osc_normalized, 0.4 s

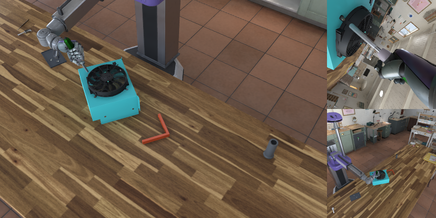R 792 289 281, 55 83 -10, -82 56 10, 0, tips 36 66 102, 19 32 75, 6 29 74, -8 27 69, -18 29 64. Base. Camera 1492 1259 1344, -51 -37 -77, -59 81 0

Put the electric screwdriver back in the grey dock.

[0.003, -0.001, 0.005, 0.000, 0.000, 0.000, 1.00, 0.001, -0.008, 0.006, 0.000, 0.000, 0.000, 0.000, 0.000, 0.000, 0.000, 0.000, 0.000, 0.000, 0.000, 0.000, 0.000, 0.000, 0.000]
